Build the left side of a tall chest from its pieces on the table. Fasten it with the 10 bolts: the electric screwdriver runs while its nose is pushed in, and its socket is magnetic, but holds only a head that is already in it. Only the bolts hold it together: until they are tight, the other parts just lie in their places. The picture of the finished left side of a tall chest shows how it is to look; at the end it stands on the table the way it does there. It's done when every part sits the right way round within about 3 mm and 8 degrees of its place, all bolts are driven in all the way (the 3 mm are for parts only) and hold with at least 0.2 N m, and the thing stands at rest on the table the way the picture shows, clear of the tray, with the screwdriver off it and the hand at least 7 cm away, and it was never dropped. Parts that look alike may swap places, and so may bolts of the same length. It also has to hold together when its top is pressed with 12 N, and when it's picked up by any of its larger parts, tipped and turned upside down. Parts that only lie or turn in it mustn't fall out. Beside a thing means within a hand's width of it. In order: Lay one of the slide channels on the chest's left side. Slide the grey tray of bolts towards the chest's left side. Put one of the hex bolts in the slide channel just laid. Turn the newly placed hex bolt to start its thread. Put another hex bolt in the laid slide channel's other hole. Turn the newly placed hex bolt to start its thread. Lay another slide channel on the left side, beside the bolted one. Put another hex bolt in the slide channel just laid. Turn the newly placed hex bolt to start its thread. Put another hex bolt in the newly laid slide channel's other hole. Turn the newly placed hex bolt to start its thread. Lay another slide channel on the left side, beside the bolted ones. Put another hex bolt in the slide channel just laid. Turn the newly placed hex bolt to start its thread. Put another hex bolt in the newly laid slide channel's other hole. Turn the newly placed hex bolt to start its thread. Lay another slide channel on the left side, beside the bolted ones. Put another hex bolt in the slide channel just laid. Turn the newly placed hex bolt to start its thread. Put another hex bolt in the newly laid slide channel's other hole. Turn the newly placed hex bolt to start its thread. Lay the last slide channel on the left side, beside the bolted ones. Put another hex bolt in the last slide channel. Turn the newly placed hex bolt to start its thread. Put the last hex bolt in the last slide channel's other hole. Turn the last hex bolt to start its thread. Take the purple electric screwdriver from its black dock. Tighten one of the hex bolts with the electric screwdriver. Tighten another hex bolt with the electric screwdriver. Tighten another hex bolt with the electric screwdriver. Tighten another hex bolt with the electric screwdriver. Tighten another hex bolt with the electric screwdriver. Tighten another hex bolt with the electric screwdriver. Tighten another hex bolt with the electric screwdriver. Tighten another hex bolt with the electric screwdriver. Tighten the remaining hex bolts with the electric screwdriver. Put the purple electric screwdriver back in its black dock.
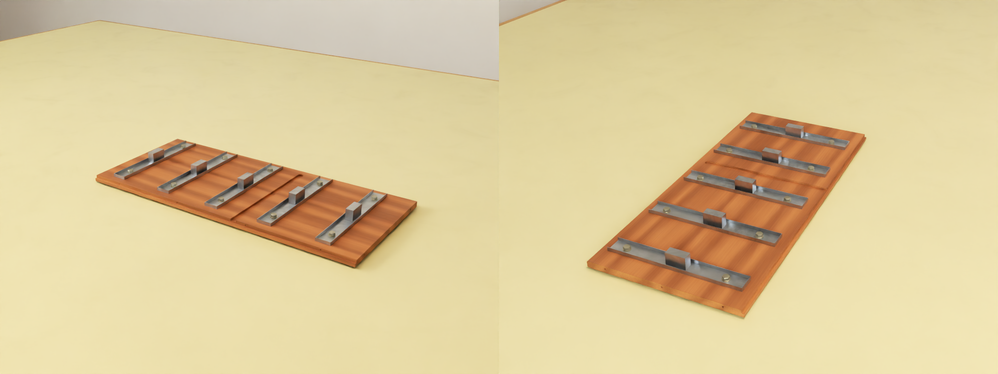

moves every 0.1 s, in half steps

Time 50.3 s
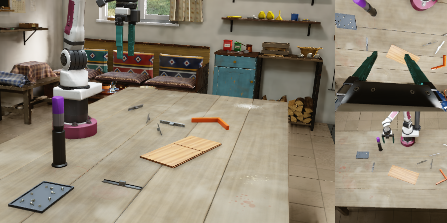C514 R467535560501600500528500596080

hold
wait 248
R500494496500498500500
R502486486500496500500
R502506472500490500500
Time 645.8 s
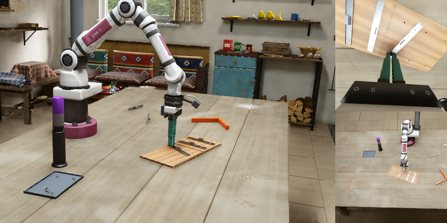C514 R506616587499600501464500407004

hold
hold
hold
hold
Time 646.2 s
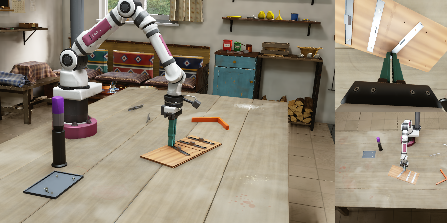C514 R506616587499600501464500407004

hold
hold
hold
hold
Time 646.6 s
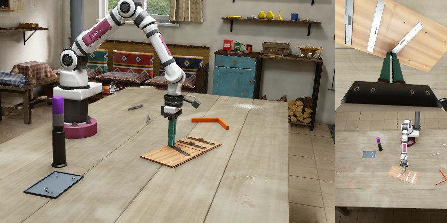C514 R506616587499600501464500407004

hold
hold
hold
hold
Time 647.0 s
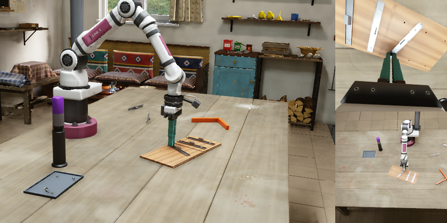C514 R506616587499600501464500407004

hold
hold
hold
hold
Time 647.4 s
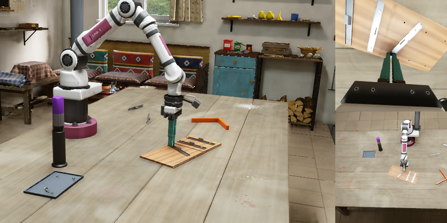C514 R506616587499600501464500407004

hold
hold
hold
hold
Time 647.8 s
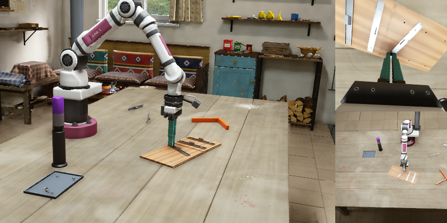C514 R506616587499600501464500407004

hold
hold
hold
hold
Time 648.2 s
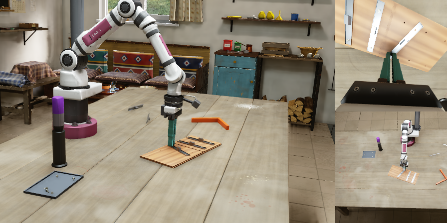C514 R506616587499600501464500407004

hold
hold
hold
hold
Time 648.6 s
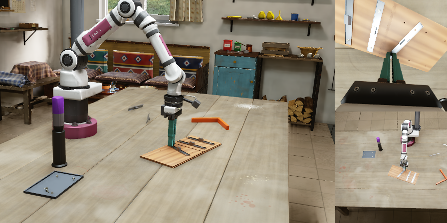C514 R506616587499600501464500407004

hold
hold
hold
hold
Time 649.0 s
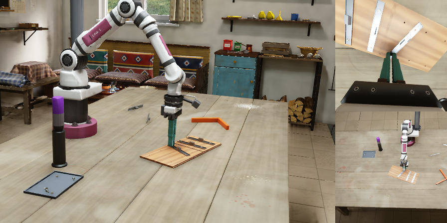C514 R506616587499600501464500407004

hold
hold
hold
hold
